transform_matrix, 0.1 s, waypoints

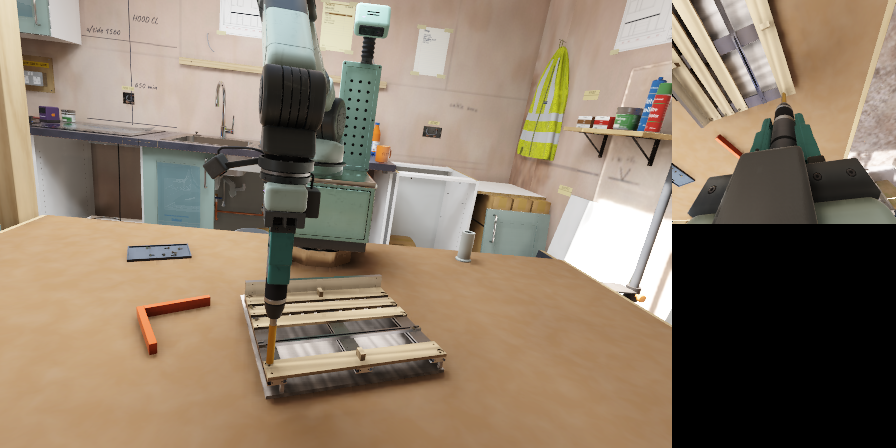R 565 -74 947, 0 -1 -100, 99 14 0, 31. Camera 1062 -43 1160, -96 8 -27, 5 99 11
matrix: -0.142 0.990 0.004 0.565 0.990 0.142 -0.005 -0.074 -0.006 0.004 -1.000 0.947; gripper: 0.031

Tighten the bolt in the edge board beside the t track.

matrix: -0.138 0.990 -0.005 0.567 0.990 0.138 0.001 -0.073 0.002 -0.005 -1.000 0.947; gripper: 0.000
